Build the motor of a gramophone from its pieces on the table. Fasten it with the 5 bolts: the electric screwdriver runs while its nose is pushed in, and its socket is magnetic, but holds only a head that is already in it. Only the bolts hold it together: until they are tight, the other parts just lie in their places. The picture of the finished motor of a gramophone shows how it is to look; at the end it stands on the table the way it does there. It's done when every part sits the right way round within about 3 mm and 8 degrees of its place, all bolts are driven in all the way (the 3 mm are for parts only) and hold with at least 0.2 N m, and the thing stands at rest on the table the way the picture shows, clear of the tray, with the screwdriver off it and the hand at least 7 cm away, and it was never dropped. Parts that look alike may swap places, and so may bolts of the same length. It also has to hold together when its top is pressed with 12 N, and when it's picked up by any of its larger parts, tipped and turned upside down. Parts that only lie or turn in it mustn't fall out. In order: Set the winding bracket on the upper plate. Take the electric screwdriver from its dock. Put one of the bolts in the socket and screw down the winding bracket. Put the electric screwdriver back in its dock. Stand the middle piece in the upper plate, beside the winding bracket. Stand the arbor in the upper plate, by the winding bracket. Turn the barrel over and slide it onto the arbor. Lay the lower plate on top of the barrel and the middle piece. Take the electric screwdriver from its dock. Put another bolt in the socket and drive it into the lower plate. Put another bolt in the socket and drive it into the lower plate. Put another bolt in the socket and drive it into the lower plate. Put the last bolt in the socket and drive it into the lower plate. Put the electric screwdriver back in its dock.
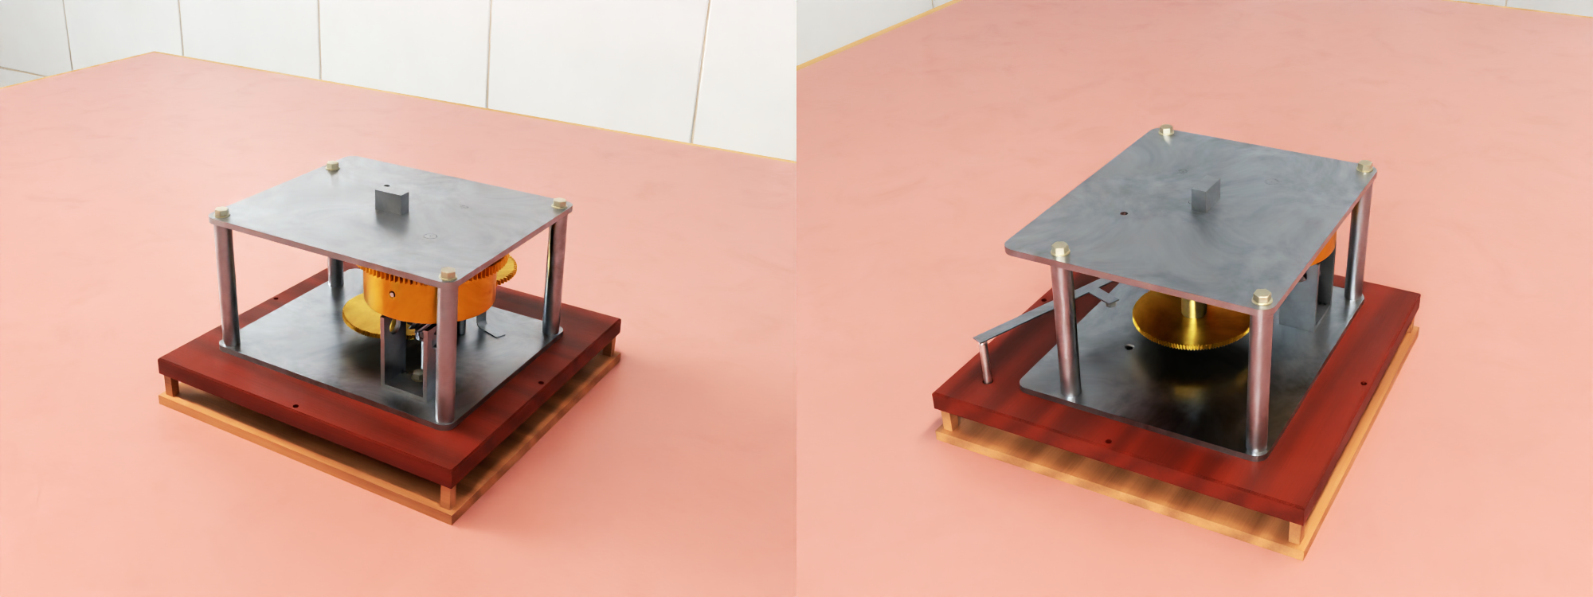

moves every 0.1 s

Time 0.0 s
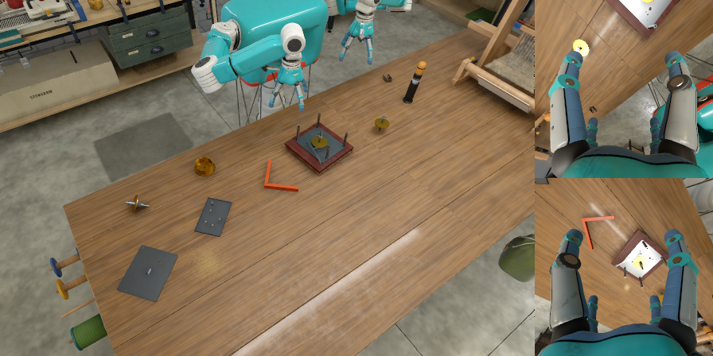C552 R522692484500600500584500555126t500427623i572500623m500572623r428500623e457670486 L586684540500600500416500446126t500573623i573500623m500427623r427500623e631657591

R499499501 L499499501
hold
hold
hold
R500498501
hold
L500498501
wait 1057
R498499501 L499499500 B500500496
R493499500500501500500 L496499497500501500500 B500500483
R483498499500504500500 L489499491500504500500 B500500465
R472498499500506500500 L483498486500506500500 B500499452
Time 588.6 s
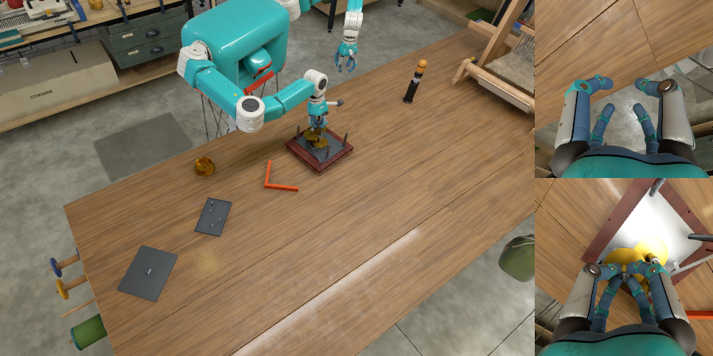C552 R556746509518598500420515442016t500485623i515500623m500515623r486500623e489694465 L590731586502600500434501425043t500528623i529500623m500471623r471500623e594661656

Rm500501500
hold
Rt500498500i502500500m500503500r497500500
hold
Rt500498500i502500500
hold
Rt500499500i501500500r499500500
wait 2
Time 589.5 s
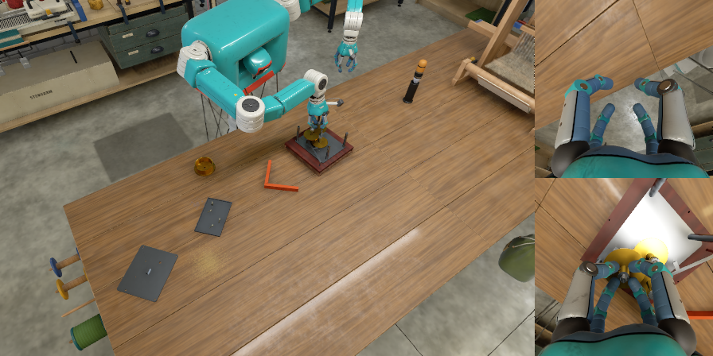C552 R556746509518598500420515442022t500482623i518500623m500518623r482500623e489694465 L590731586502600500434501425043t500528623i529500623m500471623r471500623e594661656

R500496501
R500492501
R499488500
R498486499500498500500t500497500i503500500m500503500r497500500
R498485500499494500500
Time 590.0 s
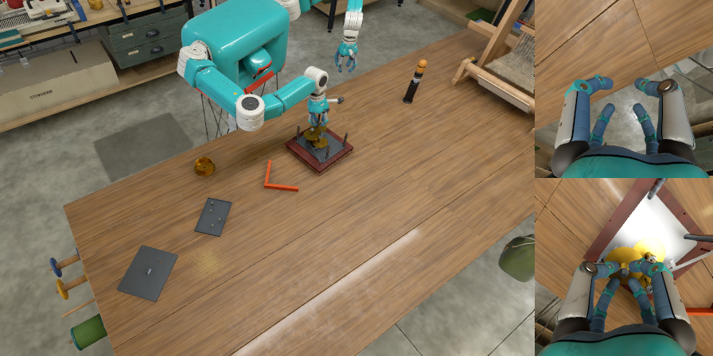C552 R556743509518598500420515441023t500482623i518500623m500518623r482500623e489692465 L590731586502600500434501425043t500528623i529500623m500471623r471500623e594661656

R499484500498490500500t500494500i506500500m500506500r494500500
R499480501497487500500t500494500i507500500m500507500r493500500
R499479501497486500500t500495500
R499483501498489500500t500495500i506500500m500506500r494500500
R499488501499493500500
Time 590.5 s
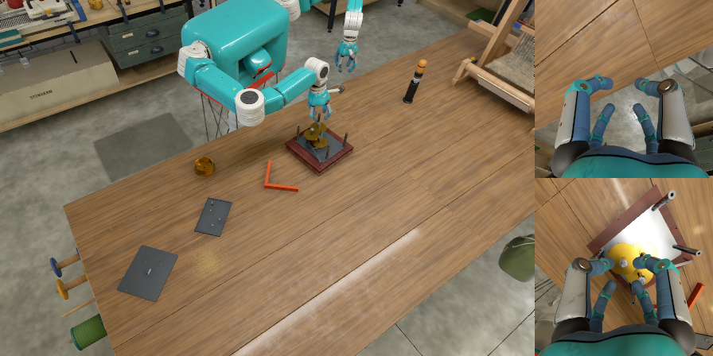C552 R556733509518598500436512424039t500474623i526500623m500526623r474500623e489686465 L590731586502600500434501425043t500528623i529500623m500471623r471500623e594661656

hold
R499497500500499500500r499500500
hold
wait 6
R499498501
hold
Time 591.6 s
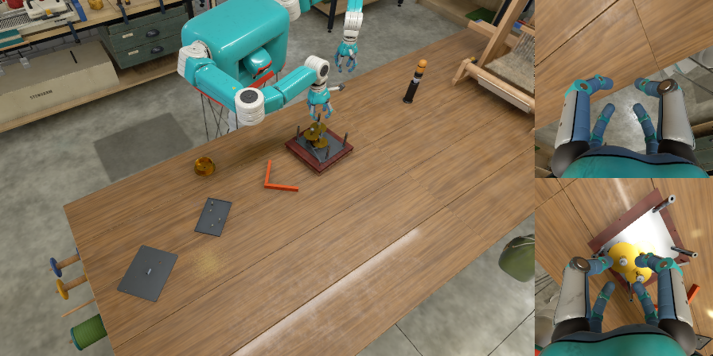C552 R556732509518598500438511422044t500471623i529500623m500529623r471500623e489686465 L590731586502600500434501425043t500528623i529500623m500471623r471500623e594661656

hold
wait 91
B500500498
R497498498500501500500 L499498497500501500500 B500500490
R493498493500503500500 L500498490500503500500 B500500475
R487499487500505500500 L499498481500505500500 B500500459
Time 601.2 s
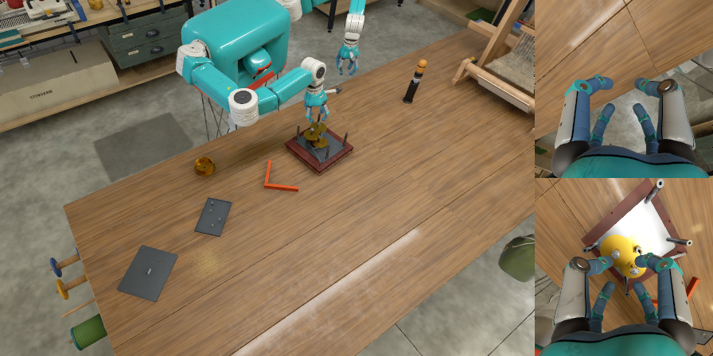C552 R550732504518598499432511428044t500471623i529500623m500529623r471500623e484685463 L590731577501600500428501431043t500528623i529500623m500471623r471500623e598661651

R483499483500506500500 L498499475500506500500 B500498447
R483499483500505500500 L497499475500505500500 B500497439
R484499487500504500500 L495498480500504500500 B500495433
R486498492500503500500 L494498485500503500500 B500493432
R490498495500502500500 L494498491499502500500 B500490435
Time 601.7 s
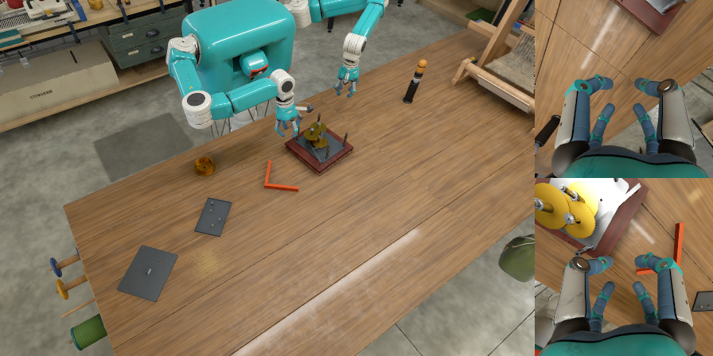C552 R525732485517598493414512450044t500471623i529500623m500529623r471500623e449686461 L585731543501600500411501455043t500528623i529500623m500471623r471500623e613662608

R495498497 L495498497 B501487440
R501498500500499500500 L497499503500499500500 B501485450
R507499502500496500500 L500499510500497500500 B500483466
R513498507500495500500 L504499518500495500500 B499481477
R515497509499495500500 L505498521500494500500
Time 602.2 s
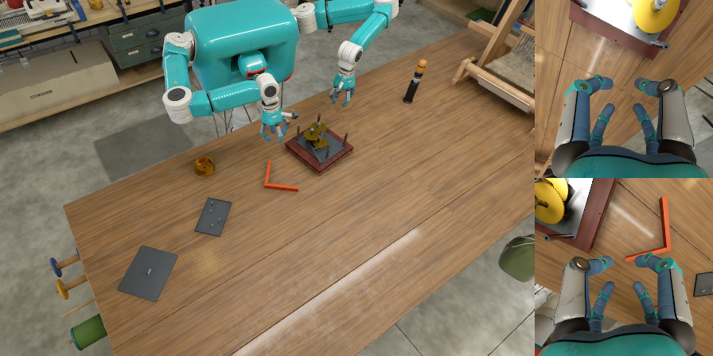C552 R512732478516598492408512462044t500471623i529500623m500529623r471500623e432686467 L578731529501600499406501466043t500528623i529500623m500471623r471500623e618661588

R513498507499495500500 L505498518500495500500
R510499504500496500500 L504499512500497500500
R506499503 L502499508500498500500
R503499502500499500500 L501499505
R502498501 L500499503500499500500
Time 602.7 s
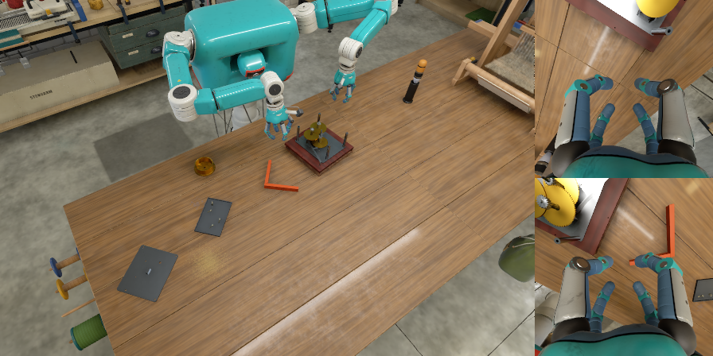C552 R516732480516598492410511457044t500471623i529500623m500529623r471500623e436686469 L580731535501600499408501462043t500528623i529500623m500471623r471500623e619661594

R501498501 L500499502
R501499501 L500498502
L500498502
R500499501500499500500 L500498502
R500499501500500500500 L500499500 B500500500
